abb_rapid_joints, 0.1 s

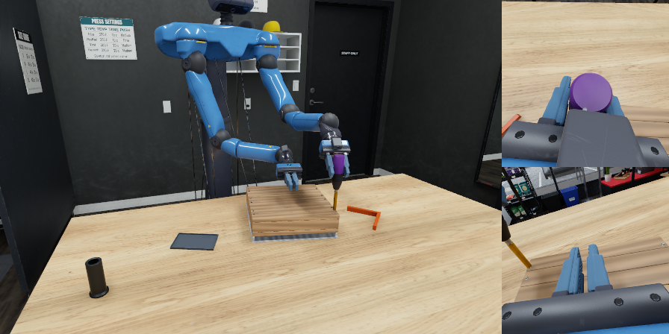R joints -28 15 74 -73 -61 -97, 655 -125 925, 81 -52 -26, -54 -84 0, 12. L joints -16 45 52 20 -50 -25, 797 -56 1001, 63 -45 -63, -58 -81 1, 41. Torso joints 704. Base. Camera 1383 -855 1317, -77 57 -30, 59 80 -1
T_ROB_R: MoveAbsJ [-27.6,14.8,74.0,-73.1,-60.9,-97.0], vmax, fine, tool0;
T_ROB_R: g_MoveTo 11.8;
T_ROB_L: MoveAbsJ [-16.4,45.3,51.7,19.7,-49.9,-25.2], vmax, fine, tool0;
T_ROB_L: g_MoveTo 40.6;
Set_torso [704.4];
Set_base [0.0,0.0,0.0];

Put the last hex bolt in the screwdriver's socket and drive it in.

T_ROB_R: MoveAbsJ [-27.6,14.9,73.8,-73.1,-60.9,-97.0], vmax, fine, tool0;
T_ROB_L: MoveAbsJ [-16.4,45.3,51.1,19.9,-49.4,-25.5], vmax, fine, tool0;
T_ROB_L: g_MoveTo 30.9;
Set_base [0.0,0.1,0.0];
